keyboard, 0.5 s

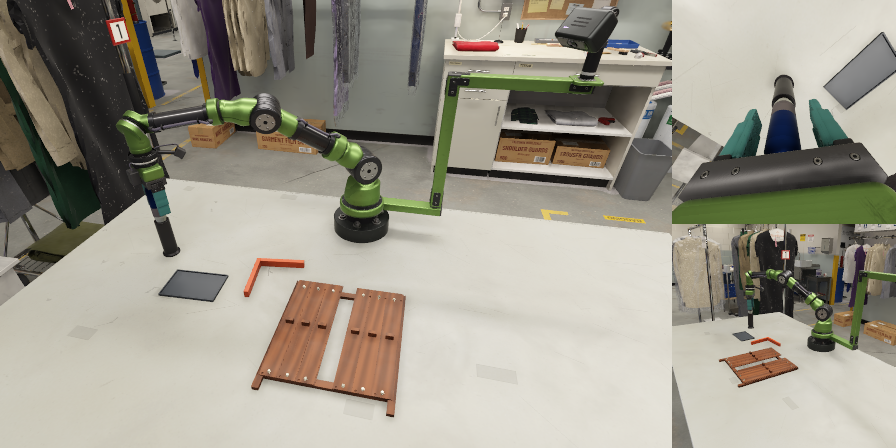R -486 532 888, 0 100 0, 67 1 -74, 66. Camera 691, -1 56 83, 100 2 0

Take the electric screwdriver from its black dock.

> s1 x40
